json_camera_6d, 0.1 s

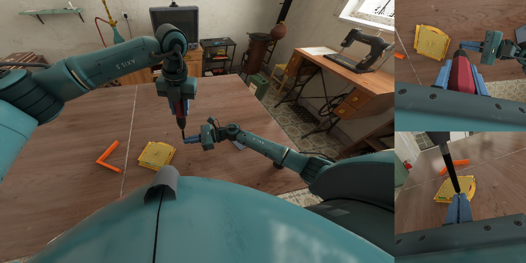R -49 42 602, -96 19 20, -2 -77 64, 2. L -60 -70 462, 0 63 77, 99 12 -9, 33. Base. Camera 583, 0 -63 -77
{"right": {"position": [-0.049, 0.042, 0.602], "rotation": [-0.275, -0.608, -0.745, -0.017, -0.772, 0.636], "gripper": 0.002}, "left": {"position": [-0.060, -0.070, 0.462], "rotation": [0.145, -0.764, 0.628, 0.989, 0.115, -0.089], "gripper": 0.033}, "base": [0.000, 0.000, 0.000]}

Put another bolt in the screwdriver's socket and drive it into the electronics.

{"right": {"position": [-0.049, 0.040, 0.600], "rotation": [-0.266, -0.609, -0.747, -0.018, -0.772, 0.635], "gripper": 0.000}, "left": {"position": [-0.060, -0.068, 0.464], "rotation": [0.146, -0.766, 0.626, 0.989, 0.115, -0.089], "gripper": 0.000}, "base": [0.000, 0.000, 0.000]}
